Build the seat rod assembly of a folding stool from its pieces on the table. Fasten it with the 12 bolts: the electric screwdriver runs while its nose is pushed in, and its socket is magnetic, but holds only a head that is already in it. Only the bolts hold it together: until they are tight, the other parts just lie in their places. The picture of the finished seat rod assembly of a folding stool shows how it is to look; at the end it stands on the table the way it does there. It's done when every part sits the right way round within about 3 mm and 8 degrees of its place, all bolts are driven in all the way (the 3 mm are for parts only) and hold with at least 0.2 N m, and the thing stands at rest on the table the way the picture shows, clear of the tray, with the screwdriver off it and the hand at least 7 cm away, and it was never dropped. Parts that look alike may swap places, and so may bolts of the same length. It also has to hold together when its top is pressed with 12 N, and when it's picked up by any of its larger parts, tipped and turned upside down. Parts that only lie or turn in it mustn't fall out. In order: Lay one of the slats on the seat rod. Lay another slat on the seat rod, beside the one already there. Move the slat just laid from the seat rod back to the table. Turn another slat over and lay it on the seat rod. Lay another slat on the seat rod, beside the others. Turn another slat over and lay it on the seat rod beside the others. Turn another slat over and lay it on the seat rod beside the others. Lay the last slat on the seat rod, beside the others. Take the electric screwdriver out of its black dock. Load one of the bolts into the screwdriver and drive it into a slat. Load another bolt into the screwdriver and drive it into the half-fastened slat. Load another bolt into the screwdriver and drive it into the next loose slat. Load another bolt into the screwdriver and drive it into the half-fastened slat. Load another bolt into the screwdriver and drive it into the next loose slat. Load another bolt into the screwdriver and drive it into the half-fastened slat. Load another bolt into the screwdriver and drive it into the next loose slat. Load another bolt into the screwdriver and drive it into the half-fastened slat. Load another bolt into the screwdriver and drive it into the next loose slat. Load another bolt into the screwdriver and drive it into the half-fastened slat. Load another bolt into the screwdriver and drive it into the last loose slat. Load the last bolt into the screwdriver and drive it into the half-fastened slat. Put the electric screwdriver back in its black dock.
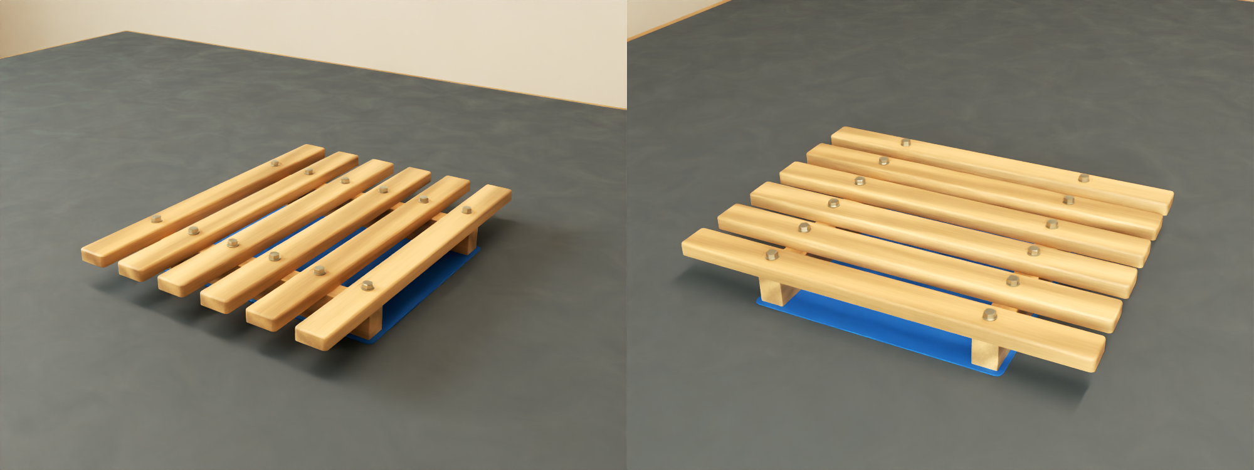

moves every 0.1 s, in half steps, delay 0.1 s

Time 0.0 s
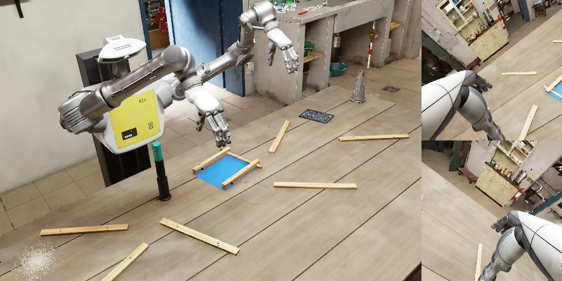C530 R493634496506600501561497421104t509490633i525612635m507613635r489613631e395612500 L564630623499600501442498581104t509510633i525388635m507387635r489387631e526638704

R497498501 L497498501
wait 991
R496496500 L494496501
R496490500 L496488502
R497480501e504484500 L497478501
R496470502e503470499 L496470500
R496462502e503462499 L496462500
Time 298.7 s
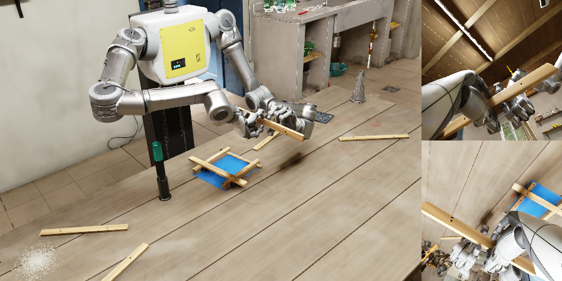C530 R536655550581510557488599500010t517532621i518567624m507548568r488547560e411611518 L541654541426504433499600508016t516472622i518427624m507453580r489456571e543679656

Rt498512496 Lt501496500i500505500
Rt498512496 Lt501496500i501505500
Rt498512496 Lt500498500i500503499
Rt498511497 Lt500493498i501508496m500500497r500500498
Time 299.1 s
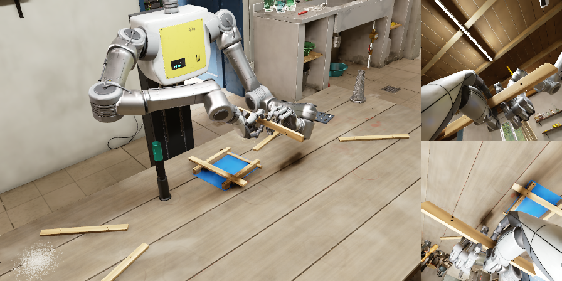C530 R536655550581510557488599500009t517532621i518567624m507548568r488547560e411611518 L541654541426504433499600508011t517468622i518431624m507453580r489456571e543679656

Rt498511497 Lt501488496i502512494r500500497
Rt498511497 Lt501487496i502513494m500500496r500500497
Rt498511497 Lt501486496i502513495m500500497r500500497
Rt498511497 Lt501487496m500500497r500500497
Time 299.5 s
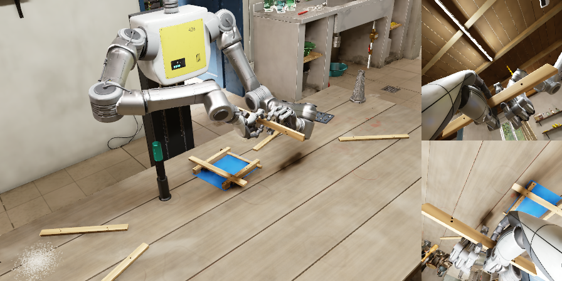C530 R536655550581510557488599500010t517532621i518567624m507548568r488547560e411611518 L541654541426504433499600508009t517467622i518432623m507453577r489456568e543679656

Rt498511497 Lt501487496m500500497r500500497
Rt498512497 Lt501487496m500500497r500499497
Rt498511497 Lt501487496m500500497r500499497
Rt498511496 Lt501487496m500500497r500499497
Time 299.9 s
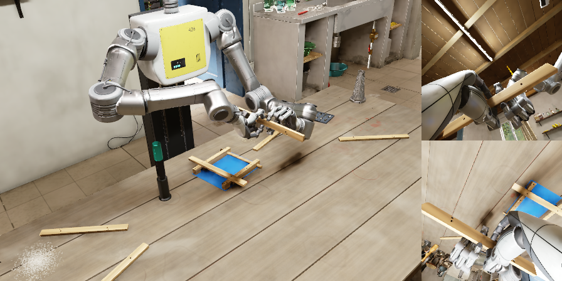C530 R536655550581510557488599500010t517532621i518567624m507548568r488547560e411611518 L541654541426504433499600508009t517467622i518432623m507452573r489456565e543679656

Rt498512496 Lt501487496m500500497r500499497
Rt498511497 Lt501487496m500500497
Rt498511497 Lt501487496m500499498r500499498
Rt498511497 Lt501487496m500499498
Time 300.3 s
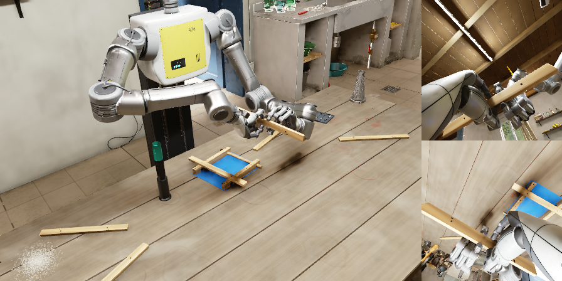C530 R536655550581510557488599500010t517532621i518567624m507548568r488547560e411611518 L541654541426504433499600508009t517467622i518432623m507452569r489454561e543679656

Rt498511497 Lt501487496
Rt498511497 Lt501487496
Rt498511497 Lt501487496
Rt498511497 Lt501487496
Rt498511497 Lt501487496
Rt498511497 Lt501487496
Rt498511497 Lt501487496
Rt499507498i502492497 Lt501487496
Rt500501500i500498500 Lt501487496
Rt500499500i500501500 Lt501487496
Lt501487496
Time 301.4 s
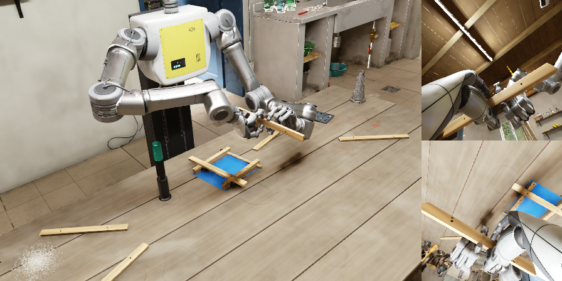C530 R536655550581510557488599500010t517531621i518567624m507548568r488547560e411611518 L541654541426504433499600508009t517467622i518432623m507451568r489454560e543679656

Rt500499500i500501499 Lt501487496
Rt500499500 Lt501487496
Rt499496500i499504500 Lt501487496
Rt499492500i499510499m500499505r500498504 Lt501487496
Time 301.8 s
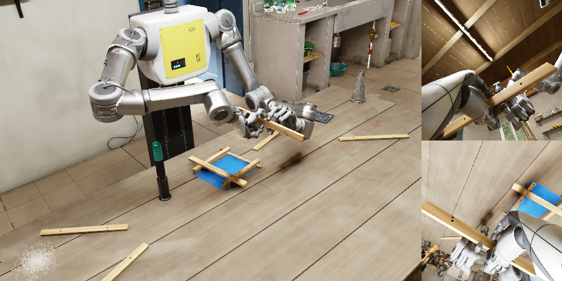C530 R536655550581510557488599500013t516529621i518569624m507548568r488547560e411611518 L541654541426504433499600508009t517467622i518432623m507451568r489454560e543679656

Rt499491501i499511500m500499506r500499505 Lt501487496
Rt499494501i499507500m500501508r500499506 Lt501487496
Rt500498500m500500507r501499506 Lt501487496
Rt500501500m500500506r501499505 Lt501487496
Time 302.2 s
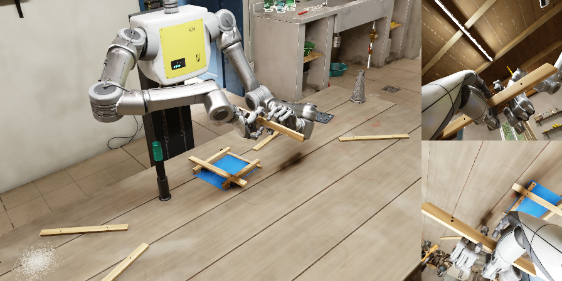C530 R536655550581510557488599500026t515521622i517580624m507547574r488546565e411611518 L541654541426504433499600508009t517467622i518432623m507451568r489454560e543679656

Rr501498504 Lt501487496
Lt501487496
R499498502r500499502 Lt501487496
R496498500 Lt501487496
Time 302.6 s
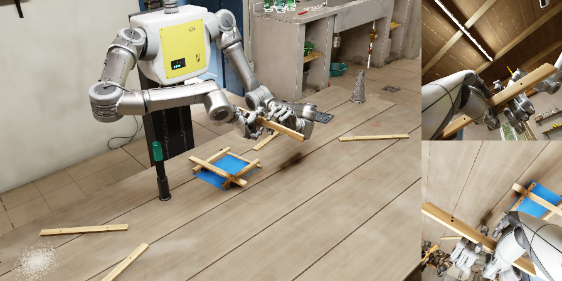C530 R536655550581510557488599500026t515522622i517580624m507547580r490543571e411611518 L541654541426504433499600508009t517467622i518432623m507451568r489454560e543679656

R491498496 Lt501487496
R485498493 Lt501487496
R480496487 Lt501487496
R474496481 Lt501487496
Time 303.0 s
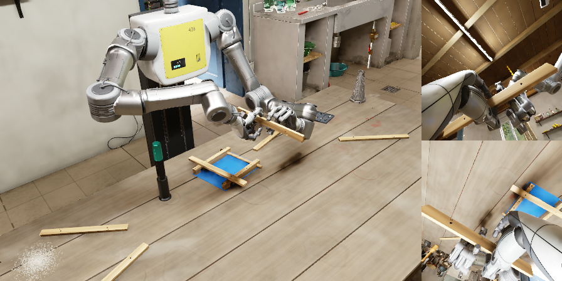C530 R534655548581510557488599500026t515522622i517580624m507547580r490543572e409611518 L541654541426504433499600508009t517467622i518432623m507451568r489454560e543679656

R469496478 L501498506t501487496
R466496476 L506498509t501487496e511496502
R462492471497498501500 L509500515501500498500t501487496
R451490461489492498500 L509504520503500495500t501487496
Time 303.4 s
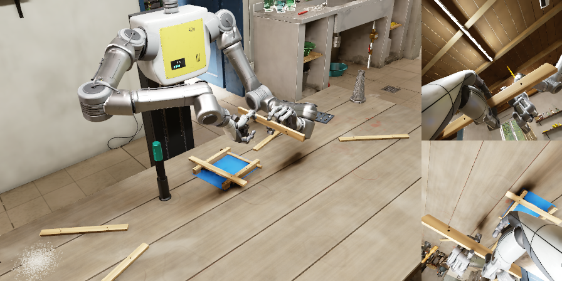C530 R527654542581510557488599500026t515522622i517580624m507547580r490543572e403610518 L542654542426504433499600508009t517467622i518432623m507451568r489454560e543679657

R445490455483484496500 L502508523507500493500t501487496
R449490460478478498500 L488514519510500488500t501487496
R457490467473474497500 L479520515514500485500t501487496
R465488473472474496500 L476520515515500484500t500487496
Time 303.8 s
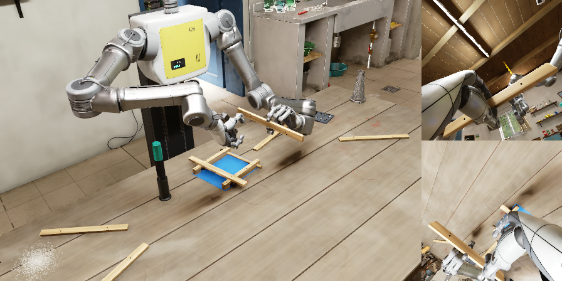C530 R516653533574517565491598485026t515522622i517580624m507547580r490543572e395607519 L541658546427514433506599514009t517467622i518432623m507451568r489454560e546680662

R467488474473474497500 L476520515515500484500t500487496
R467488477473474497500 L474520514515498484500t500487496
R467488477472476496500 L475520513515498484500t500487496e524494530
R466488478472476496500 L472520513514500483500t500487496
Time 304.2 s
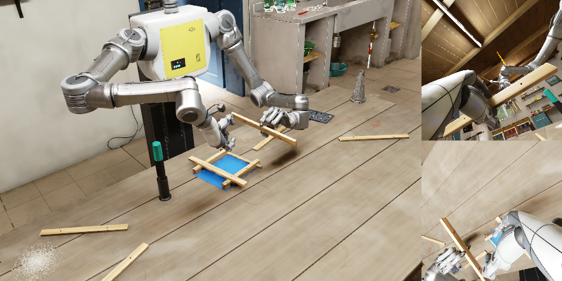C530 R508651527561529574499593464026t515522622i517580624m507547580r490543572e392603519 L536663548430531435518595526009t517467622i518432623m507451568r489454560e549680669

R468490479473474497500 L471522515514500483500t500487496
R467490477473474497500e493480500 L471522512515500484500t500487496
R466490476473476497500 L471522512516500482500t500487496
R466488478472476496500 L471520512516500482500t500487496
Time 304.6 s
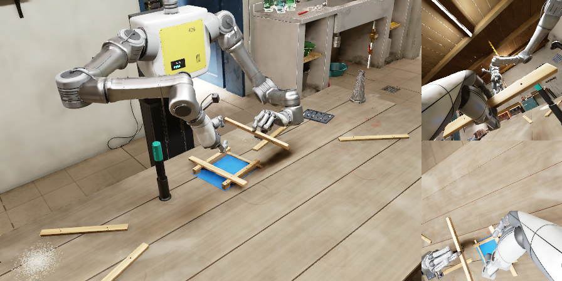C530 R501650522549541577508585449026t515522622i517580624m507547580r490543572e389599519 L531668550434544439528589535009t517467622i518432623m507451568r489454560e554679675

R466488478472474496500 L472518513515498484500t500487496
R466490478473474497500 L472522513515498484500t500487496
R466490478473476497500 L472524510515500484500t500487496
R466490478473476497500 L472522510515500484500t500487496
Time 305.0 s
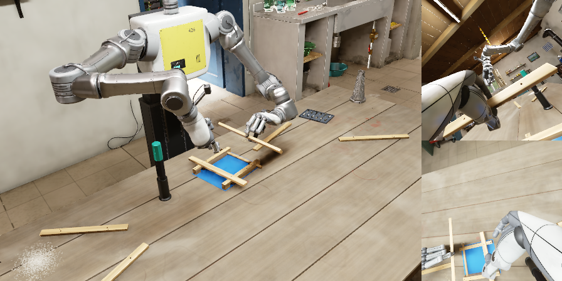C530 R493649516536556575522573435026t515522622i517580624m507547580r490543572e385595520 L525674553441560445538580546009t517467622i518432623m507451568r489454560e559676679

R465490477473476497500 L471522512516500482500t500487496
R465488480473476497500 L470522514515500481500t500487496
R467488481472476496500 L470522514514498483500t500487496e509486497
R469488482472474496500 L469522511515498484500t500487496
